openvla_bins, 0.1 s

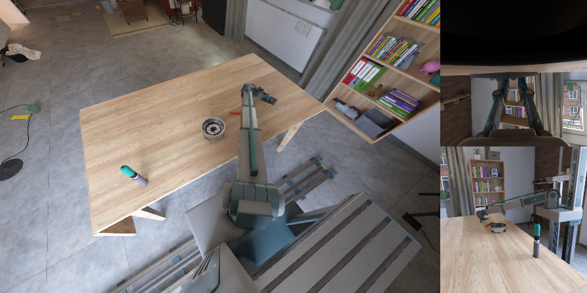R 393 -418 1215, 85 5 52, -26 -82 50, 17. Base. Camera 844, 0 -52 -85

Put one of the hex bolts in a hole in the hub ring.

128 128 129 128 128 128 46 128 128 128
